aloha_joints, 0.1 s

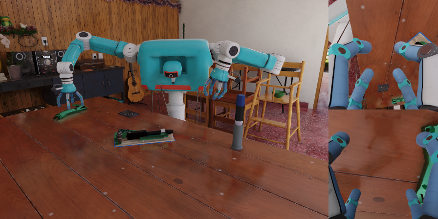R joints 39 108 -64 106 -79 60 -15, 323 -571 857, 0 0 -100, -91 -40 0, 110, tips 0 -62 123, 61 0 123, 0 61 123, -61 0 123. L joints 54 65 -37 116 -85 92 77, 409 240 959, 0 -29 -96, 96 28 -9, 45, tips 0 29 124, 30 0 123, 0 -30 123, -29 0 123. Torso joints 408. Base. Camera 1456 237 1216, -93 -20 -30, -21 98 -2
[0.950, 1.126, -0.640, 2.030, -1.478, 1.610, 1.338, 0.36, 0.000, 0.029, 0.124, 0.030, 0.000, 0.123, 0.000, -0.030, 0.123, -0.029, 0.000, 0.123, 0.676, 1.877, -1.113, 1.850, -1.379, 1.053, -0.254, 0.87, 0.000, -0.062, 0.123, 0.061, 0.000, 0.123, 0.000, 0.061, 0.123, -0.061, 0.000, 0.123, 0.408, 0.000, 0.000, 0.000]

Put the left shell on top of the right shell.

[0.950, 1.126, -0.641, 2.030, -1.478, 1.610, 1.339, 0.36, 0.000, 0.028, 0.123, 0.029, 0.000, 0.123, 0.000, -0.029, 0.123, -0.029, 0.000, 0.123, 0.617, 1.948, -1.153, 1.786, -1.279, 0.983, -0.508, 0.92, 0.000, -0.065, 0.123, 0.065, 0.000, 0.123, 0.000, 0.065, 0.123, -0.065, 0.000, 0.123, 0.408, 0.000, 0.000, 0.000]
